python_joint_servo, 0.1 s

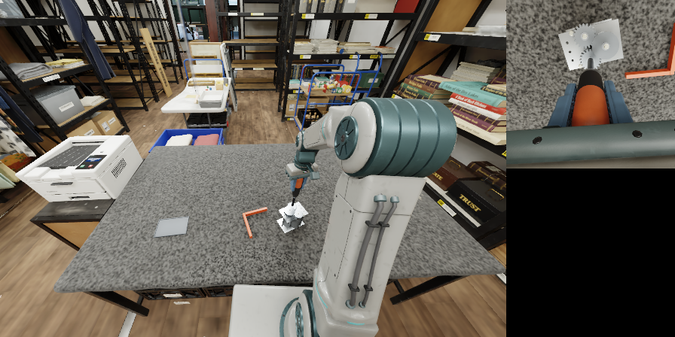R joints 4 16 2 112 -1 51 -20, 498 -17 240, 0 0 -100, -31 95 0, 31. Torso joints 505. Base. Camera 7 153 765, 75 2 -66, 3 -100 0
arm.servo_j([0.076, 0.278, 0.041, 1.963, -0.011, 0.898, -0.347])
arm.gripper.move(0.031)
torso.move(0.505)
base.move(0.000, 0.000, 0.000)

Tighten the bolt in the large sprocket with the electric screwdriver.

arm.servo_j([0.076, 0.274, 0.041, 1.956, -0.011, 0.908, -0.347])
arm.gripper.move(0.000)
